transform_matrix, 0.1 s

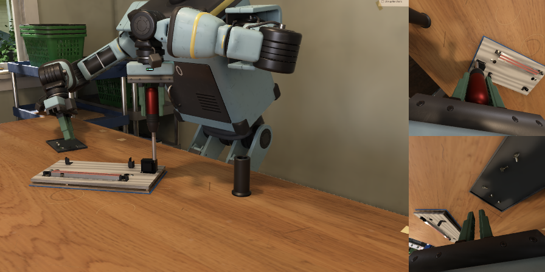R 457 -162 51, 6 48 -88, -81 -48 -32, 11. L 435 229 185, 0 0 -100, 70 -71 0, 33. Base. Camera 1118 1070 409, -69 -67 -26, -69 72 0
right matrix: 0.577 -0.815 0.062 0.457 -0.734 -0.483 0.478 -0.162 -0.359 -0.321 -0.876 0.051; gripper: 0.011
left matrix: 0.711 0.703 -0.003 0.435 0.703 -0.711 0.000 0.229 -0.003 -0.002 -1.000 0.185; gripper: 0.033
base: 0.000 0.000 0.000

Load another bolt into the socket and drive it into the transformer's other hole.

right matrix: 0.354 -0.933 0.065 0.454 -0.859 -0.297 0.416 -0.168 -0.369 -0.203 -0.907 0.048
left matrix: 0.711 0.703 -0.003 0.435 0.703 -0.711 -0.001 0.229 -0.003 -0.001 -1.000 0.186; gripper: 0.023
